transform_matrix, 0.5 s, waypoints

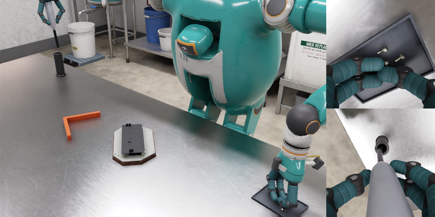R 236 -722 258, -1 2 -100, 94 -35 -1, 19, tips 0 -18 143, 12 20 145, -12 17 145. L 366 435 3, 8 -4 -100, 67 74 2, 0, tips 0 5 129, 12 -5 130, -12 -4 130. Base. Camera 1029 642 608, -66 -59 -47, -66 75 -1
right matrix: 0.346 0.938 -0.005 0.236 0.938 -0.346 0.017 -0.722 0.015 -0.011 -1.000 0.258; gripper: 0.019; thumb: 0.000 -0.018 0.143; index: 0.012 0.020 0.145; middle: -0.012 0.017 0.145
left matrix: -0.738 0.670 0.080 0.366 0.669 0.742 -0.042 0.435 -0.088 0.022 -0.996 0.003; gripper: 0.000; thumb: 0.000 0.005 0.129; index: 0.012 -0.005 0.130; middle: -0.012 -0.004 0.130
base: 0.000 0.000 0.000

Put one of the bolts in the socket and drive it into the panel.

right matrix: 0.346 0.938 -0.005 0.236 0.938 -0.346 0.017 -0.722 0.014 -0.011 -1.000 0.259; gripper: 0.004; thumb: 0.000 0.008 0.131; index: 0.012 -0.006 0.134; middle: -0.012 -0.003 0.136
left matrix: -0.738 0.670 0.081 0.365 0.669 0.742 -0.043 0.435 -0.089 0.022 -0.996 0.013; thumb: 0.000 0.003 0.128; index: 0.012 -0.003 0.130; middle: -0.012 -0.002 0.130
